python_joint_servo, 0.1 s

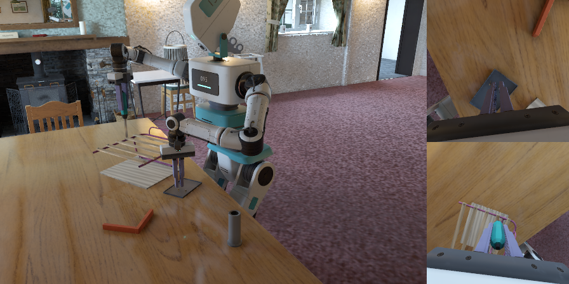R joints 115 57 -95 107 -72 101 -69, 417 -274 1034, 0 0 -100, -87 -50 0, 28. L joints 57 41 -68 113 -113 98 -46, 402 170 805, 0 0 -100, 93 -36 0, 9. Torso joints 329. Base. Camera 1086 1335 1477, -56 -76 -35, -80 60 -2
right.servo_j([2.009, 0.998, -1.664, 1.875, -1.263, 1.763, -1.198])
right.gripper.move(0.028)
left.servo_j([0.999, 0.723, -1.182, 1.976, -1.967, 1.719, -0.805])
left.gripper.move(0.009)
torso.move(0.329)
base.move(0.000, 0.000, 0.000)

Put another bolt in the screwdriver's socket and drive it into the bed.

right.servo_j([2.002, 0.997, -1.668, 1.872, -1.266, 1.757, -1.202])
right.gripper.move(0.000)
left.servo_j([0.999, 0.722, -1.182, 1.974, -1.967, 1.719, -0.806])
left.gripper.move(0.010)
